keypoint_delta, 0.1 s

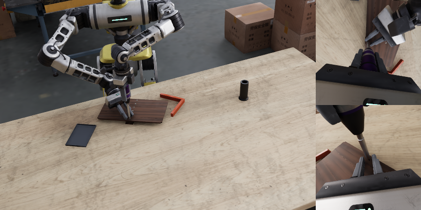R -213 1104 1447, 50 49 -71, -82 0 -57, 22. L -208 989 1438, 1 100 0, 34 0 94, 33. Base. Camera 1139, -4 59 81, 100 7 0

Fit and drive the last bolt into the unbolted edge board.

R500501500499502500499502500 L502501500492500484504500517 B500500500
